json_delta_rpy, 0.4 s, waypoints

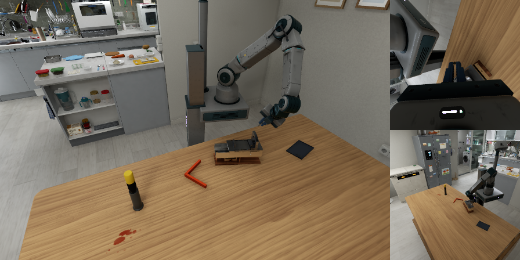R 176 -299 205, -16 58 -80, 61 -58 -54, 6. Base. Camera -274 -1138 811, 9 80 -59, 99 -12 -2

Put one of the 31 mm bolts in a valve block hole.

{"arm": {"position": {"x": -75.7, "y": -9.3, "z": 0.9}, "rotation": {"roll": -3.4, "pitch": -19.4, "yaw": 20.6}, "grip": 0.00}, "base": {"forward": 0.1, "left": 0.0, "turn_left": 0.0}}
